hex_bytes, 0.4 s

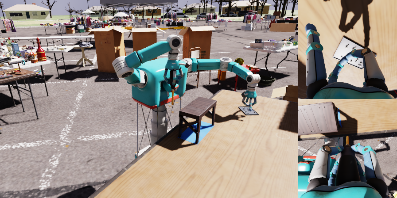R 124 344 1079, 0 100 0, -100 0 -5, 28, tips 0 -20 122, 20 0 123, 0 20 123, -20 0 122. L 735 656 1420, -1 100 -1, -97 -1 26, 0, tips 0 6 110, 87 0 116, 0 -6 110, -83 0 118. Base. Camera 722, -1 38 93, 100 2 0

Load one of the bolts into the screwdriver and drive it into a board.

8027FF801800800800E5580080C7FA8008008008008008008008008008C49EF67A764895215FFF80080080080B8007F4800800800800800800800800800
